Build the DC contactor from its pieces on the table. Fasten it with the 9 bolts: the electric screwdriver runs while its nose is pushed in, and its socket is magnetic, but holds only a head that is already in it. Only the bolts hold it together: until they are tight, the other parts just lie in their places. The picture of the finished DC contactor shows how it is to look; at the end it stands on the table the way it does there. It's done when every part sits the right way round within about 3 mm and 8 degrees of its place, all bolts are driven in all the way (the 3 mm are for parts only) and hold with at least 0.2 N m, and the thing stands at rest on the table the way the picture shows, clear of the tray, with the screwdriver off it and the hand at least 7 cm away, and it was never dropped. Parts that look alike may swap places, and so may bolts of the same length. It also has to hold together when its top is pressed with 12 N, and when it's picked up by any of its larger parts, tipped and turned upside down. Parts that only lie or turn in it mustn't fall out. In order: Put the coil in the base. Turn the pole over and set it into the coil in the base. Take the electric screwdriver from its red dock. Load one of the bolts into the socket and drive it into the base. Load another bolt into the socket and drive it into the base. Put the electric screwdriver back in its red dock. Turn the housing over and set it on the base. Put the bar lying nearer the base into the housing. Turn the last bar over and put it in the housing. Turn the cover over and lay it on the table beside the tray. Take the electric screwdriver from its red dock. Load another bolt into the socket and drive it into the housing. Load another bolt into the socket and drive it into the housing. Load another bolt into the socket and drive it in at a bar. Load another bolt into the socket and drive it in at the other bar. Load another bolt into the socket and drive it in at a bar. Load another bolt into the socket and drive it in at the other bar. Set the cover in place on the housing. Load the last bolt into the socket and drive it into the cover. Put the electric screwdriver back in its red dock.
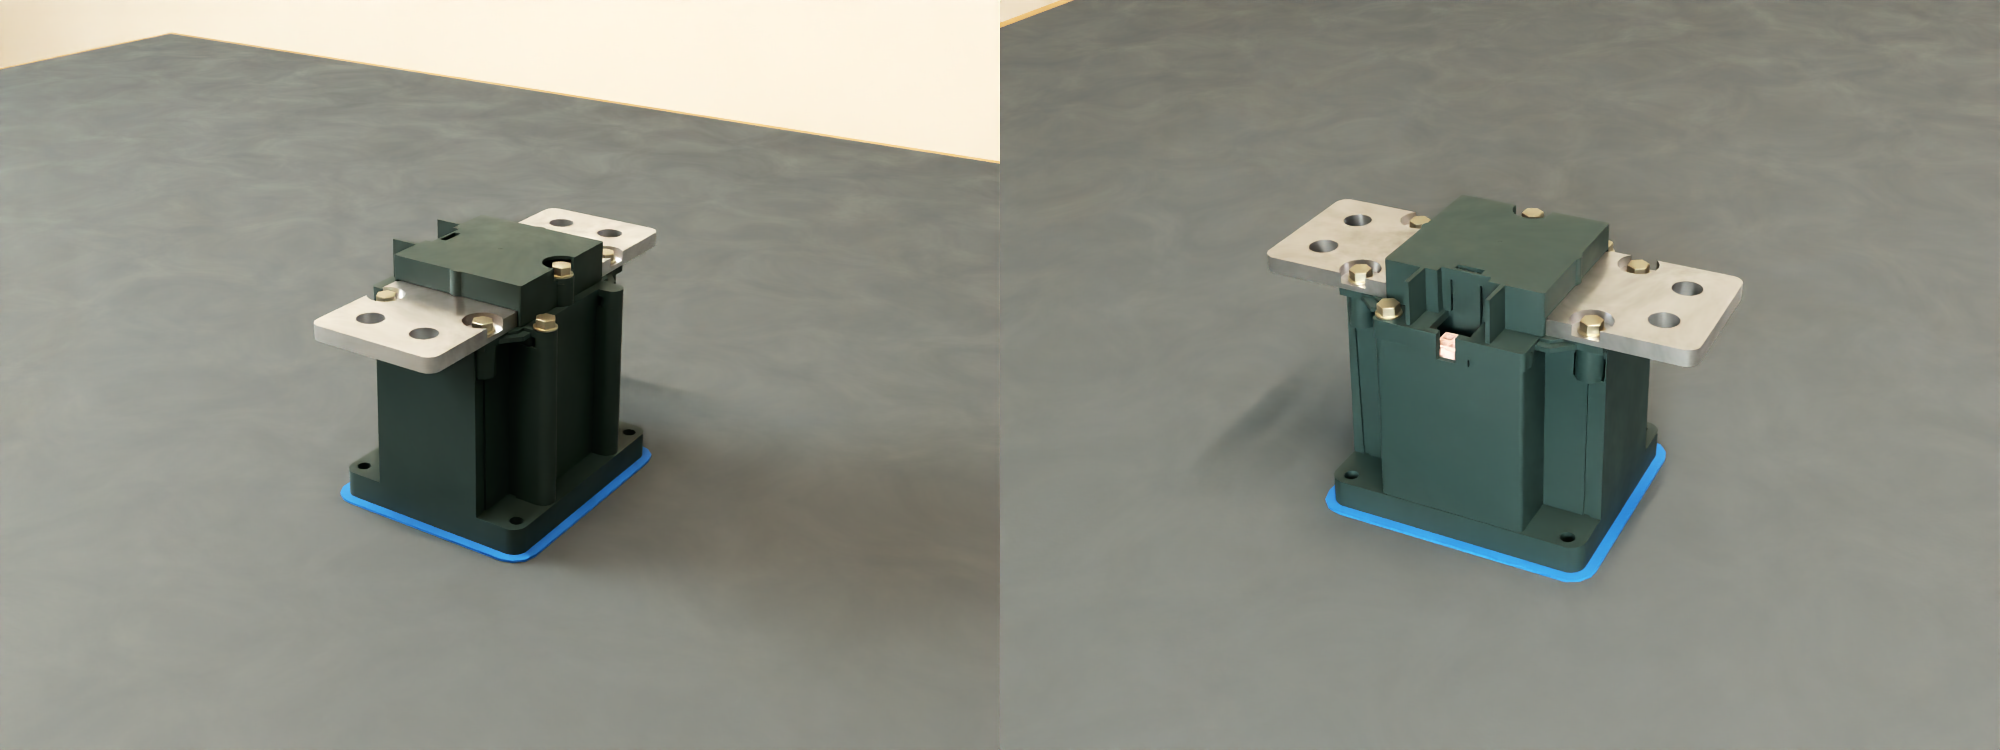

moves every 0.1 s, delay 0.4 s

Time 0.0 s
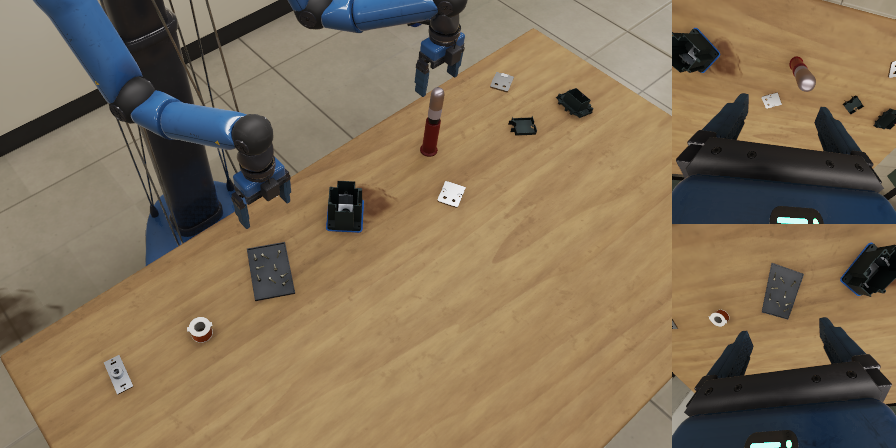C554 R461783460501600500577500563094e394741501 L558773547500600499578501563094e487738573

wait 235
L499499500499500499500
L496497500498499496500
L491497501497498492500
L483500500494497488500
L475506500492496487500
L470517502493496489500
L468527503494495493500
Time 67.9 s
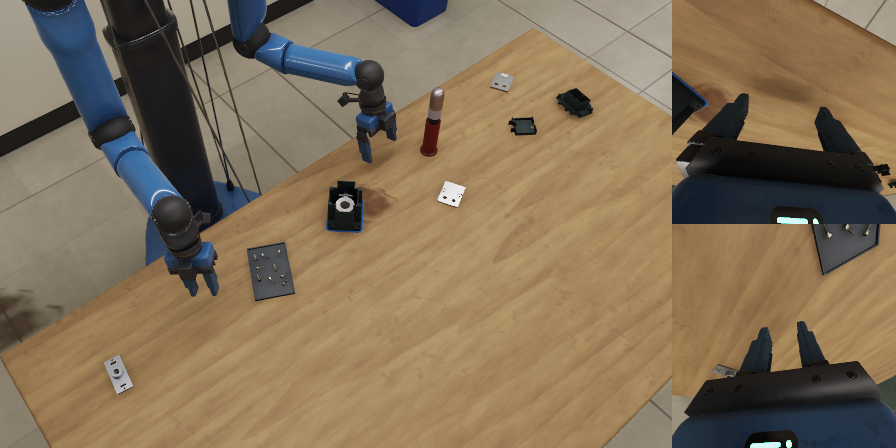C554 R424820431513597481598485489037e373772509 L528833548515598486566501575094e446773589

R464504468503521500500
R464504469504521500500
R464505471505520501500
R463506473506520501500
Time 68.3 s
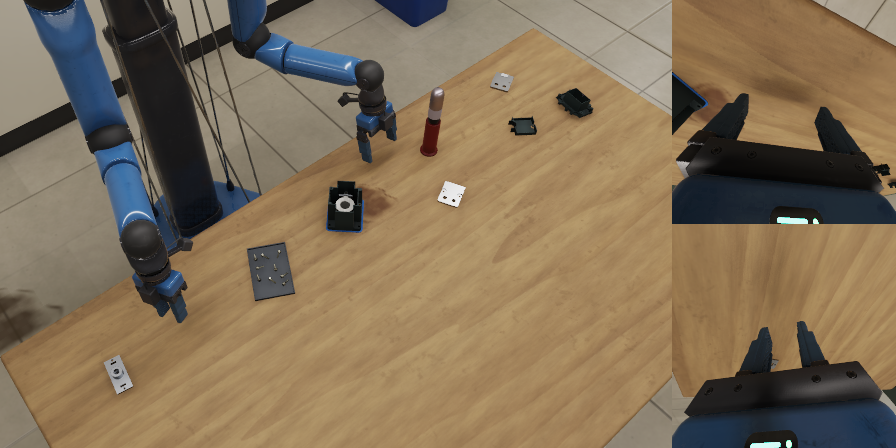C554 R408821417508598482589484457037e373771502 L528833548515598486566501575094e446773589

R465508476507518501500
R470512479507515501500
R477516484506512501500
R487518491505507501500
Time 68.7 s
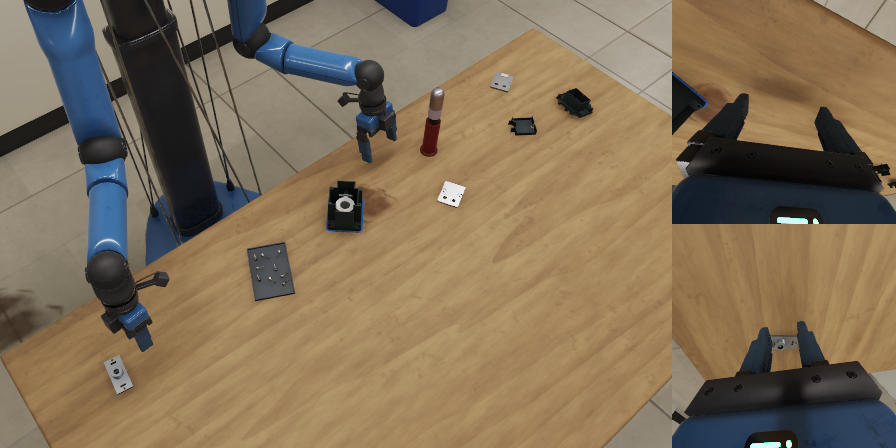C554 R392824404503599487570489430037e373768490 L528833548515598486566501575094e446773589

R494517496503503501500
R498512498
R500507499
hold
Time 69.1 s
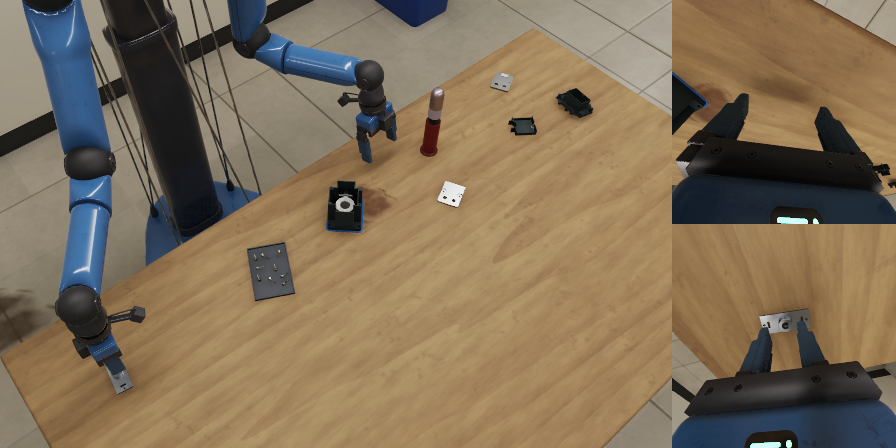C554 R380830395501600498554498416037e371763476 L528833548515598486566501575094e446773589

hold
hold
hold
hold
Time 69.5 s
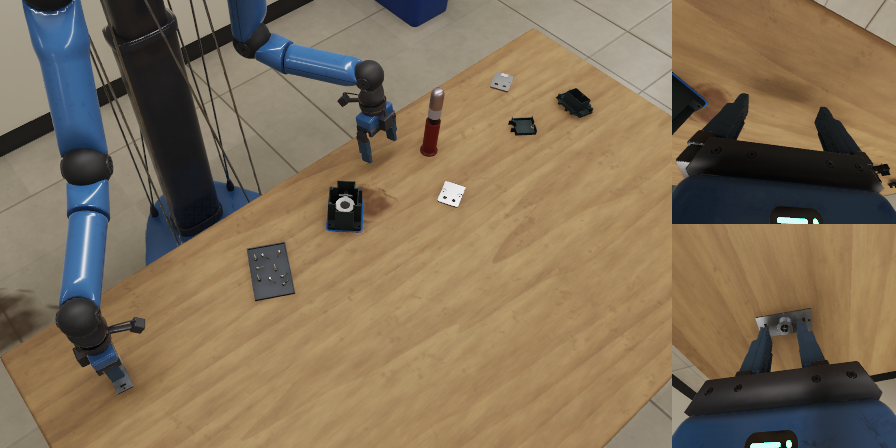C554 R379835394500600500552500415037e371760472 L528833548515598486566501575094e446773589

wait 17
R500501500
R500505500
R500508500
R501510500
R501510500
R500507500
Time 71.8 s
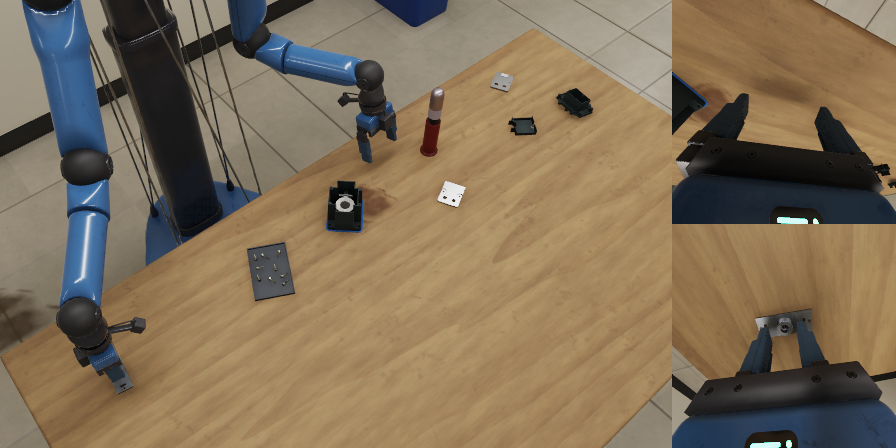C554 R379835394500600499552500415037e371760472 L528833548515598486566501575094e446773589

R500504499
R500502499
R500501500
hold
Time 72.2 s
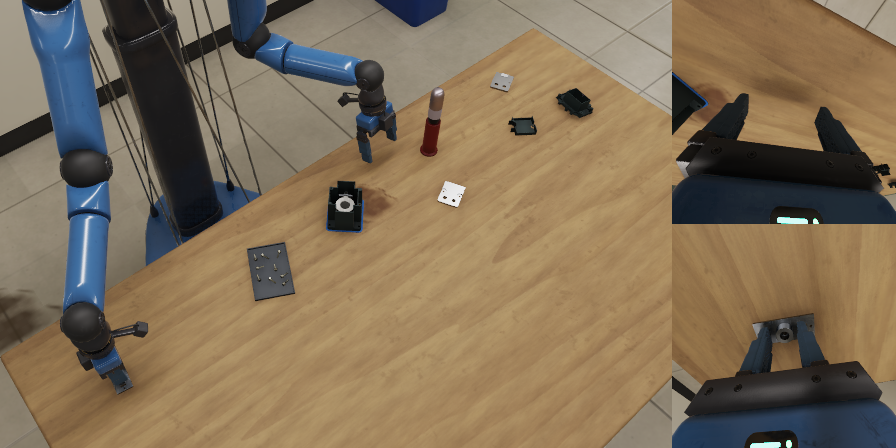C554 R379840394500600500552500415037e371759471 L528833548515598486566501575094e446773589

R500500500500500500463
hold
hold
hold
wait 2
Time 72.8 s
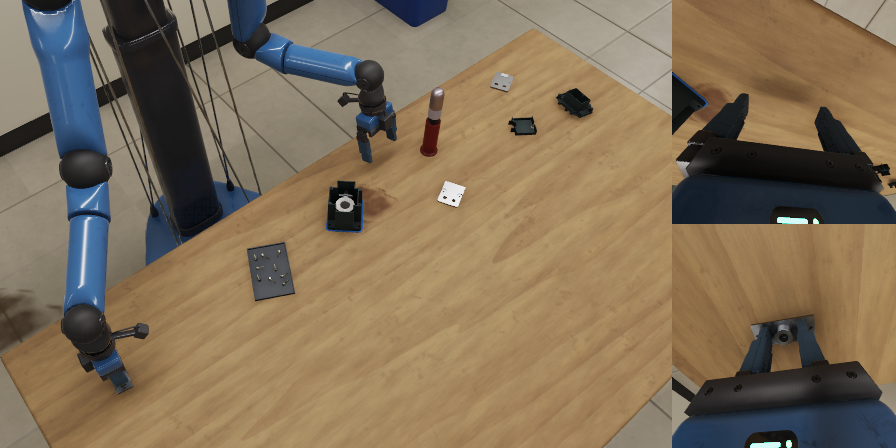C554 R379841394500600500552500415037e372759470 L528833548515598486566501575094e446773589

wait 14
L500499499500500500488
R500498500 L499495497498500499500
R500494501 L497489494496500499480
R500486502 L492482486492501500500
R501479503500500499500 L488476478487502502494
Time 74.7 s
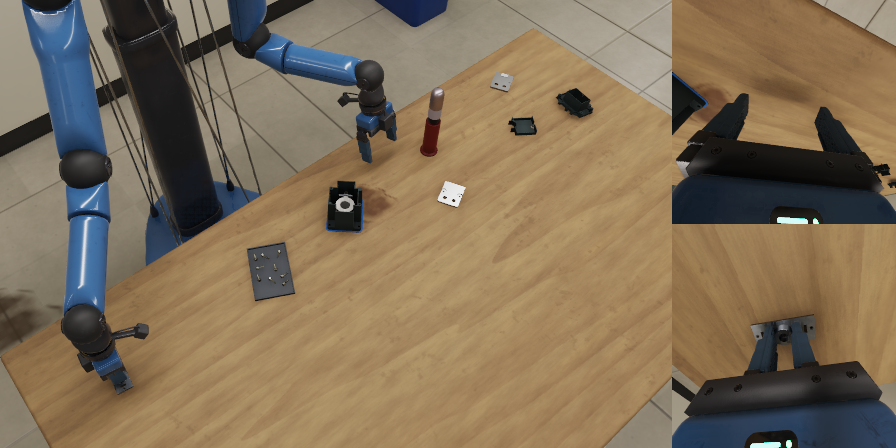C554 R379841394500600500552500415023e372759470 L528833548515598486566501575094e446773589

R508476506499500496500 L484473472483503505500
R516477511497501492500 L481473467481505507495
R527481519497500487500 L478473464480507509500
R535485526497499483500 L476474462480508511494
